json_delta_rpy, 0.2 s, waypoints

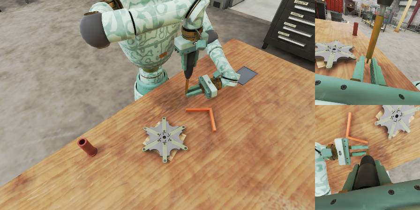R 462 -118 292, 3 -1 -100, -25 -97 0, 35. L 465 -108 121, -43 -89 -17, -90 43 0, 15. Base. Camera 806 -522 712, -51 34 -79, 63 77 -7

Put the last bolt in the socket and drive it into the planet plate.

{"right": {"position": {"x": -0.3, "y": 0.4, "z": 1.4}, "rotation": {"roll": 0.0, "pitch": -0.1, "yaw": 0.0}, "grip": 0.23}, "left": {"position": {"x": 1.9, "y": 4.9, "z": -0.6}}}
